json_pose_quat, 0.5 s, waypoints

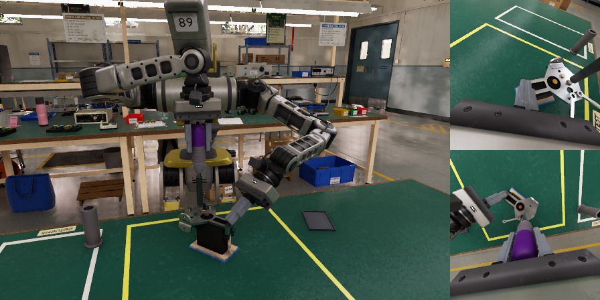R 447 -6 1034, -1 0 -100, 17 -98 0, 36. L 521 70 865, 35 -72 -60, -90 -44 0, 0. Base. Camera 1174 -16 1234, -95 10 -28, 11 99 -1
{"right": {"position": [0.447, -0.006, 1.034], "rotation": [0.002, 0.996, 0.087, -0.003], "gripper": 0.036}, "left": {"position": [0.521, 0.070, 0.865], "rotation": [0.236, 0.758, -0.475, 0.379], "gripper": 0.000}, "base": [0.000, 0.000, 0.000]}

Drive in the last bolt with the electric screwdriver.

{"right": {"position": [0.448, -0.005, 1.030], "gripper": 0.026}, "left": {"position": [0.520, 0.070, 0.855], "rotation": [0.234, 0.762, -0.478, 0.370]}}
